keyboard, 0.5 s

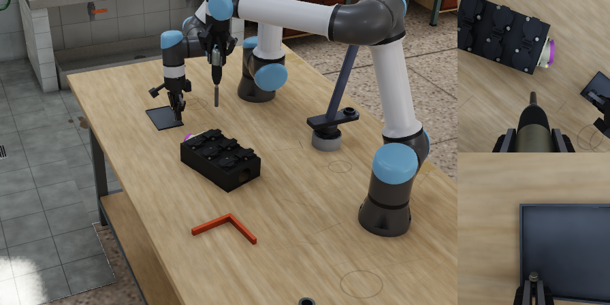R -161 1146 1967, 6 99 -13, -42 14 90, 3. L -22 870 1856, -1 100 -2, -89 0 46, 34. Camera 1946, 1 55 83, 100 -2 0

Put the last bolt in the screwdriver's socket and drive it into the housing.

R> d10 r19 s10 k4 q17 l6 x3 L> x9
